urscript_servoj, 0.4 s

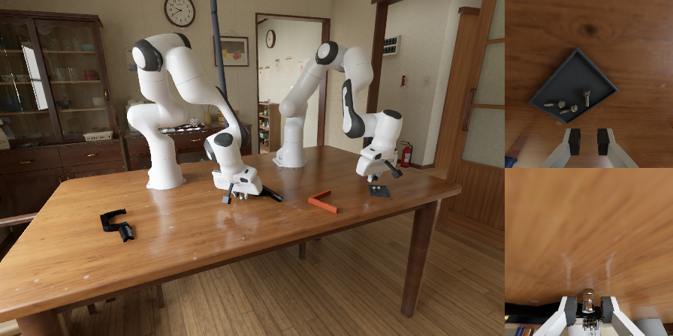R joints -3 28 34 144 23 20 53, 398 -99 783, -28 29 -91, -75 -67 1, 26. L joints -39 30 29 124 -24 41 -168, 574 442 822, -18 -1 -98, 7 -100 0, 19. Camera 1354 -440 1218, -88 37 -30, 39 92 -3
servoj([-0.0599, 0.4906, 0.5879, 2.5164, 0.4089, 0.3462, 0.9335]) # right
rq_move(171) # right
servoj([-0.6763, 0.5305, 0.5013, 2.1690, -0.4207, 0.7228, -2.9355]) # left
rq_move(196) # left

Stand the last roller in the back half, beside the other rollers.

servoj([0.5660, 0.3861, 0.0856, 2.5820, 0.0676, 0.1821, 1.4160]) # right
servoj([-0.6756, 0.5296, 0.5008, 2.1694, -0.4216, 0.7232, -2.9348]) # left
